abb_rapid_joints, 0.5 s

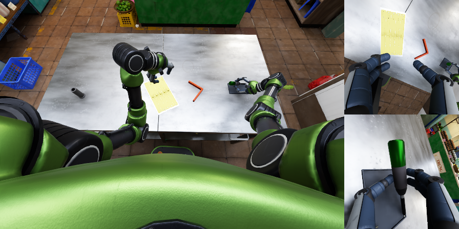R joints 37 40 42 26 -98 -57, 658 -449 822, 64 57 -51, 68 -11 73, 23, tips 0 -24 145, 12 16 146, -12 16 146. L joints -13 16 143 29 -108 151, 475 74 1097, 30 -7 -95, 47 -85 21, 49, tips 0 34 146, 12 -32 146, -12 -33 147. Torso joints 597. Base. Camera 90 1 1577, 36 2 -93, 6 -100 0
T_ROB_R: MoveAbsJ [37.1,39.7,42.4,26.2,-98.1,-57.4], vmax, fine, tool0;
T_ROB_R: g_MoveTo 23.0;
T_ROB_R: Set_thumb [0.0,-23.7,144.7];
T_ROB_R: Set_index [11.5,16.4,146.4];
T_ROB_R: Set_middle [-11.5,16.5,145.9];
T_ROB_L: MoveAbsJ [-13.4,16.1,142.8,29.1,-108.2,151.3], vmax, fine, tool0;
T_ROB_L: g_MoveTo 49.1;
T_ROB_L: Set_thumb [0.0,33.9,145.6];
T_ROB_L: Set_index [11.5,-32.1,146.1];
T_ROB_L: Set_middle [-11.5,-32.7,146.7];
Set_torso [597.1];
Set_base [0.0,0.0,0.0];

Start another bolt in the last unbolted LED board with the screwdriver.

T_ROB_R: MoveAbsJ [37.3,40.9,40.2,26.0,-97.3,-58.0], vmax, fine, tool0;
T_ROB_R: g_MoveTo 8.1;
T_ROB_R: Set_thumb [0.0,-2.7,136.8];
T_ROB_R: Set_index [11.5,-1.8,138.6];
T_ROB_R: Set_middle [-11.5,-0.3,139.1];
T_ROB_L: MoveAbsJ [-13.5,16.2,142.7,29.0,-108.2,151.3], vmax, fine, tool0;
T_ROB_L: g_MoveTo 48.9;
T_ROB_L: Set_thumb [0.0,33.2,145.0];
T_ROB_L: Set_index [11.5,-32.5,145.9];
T_ROB_L: Set_middle [-11.5,-32.6,146.8];
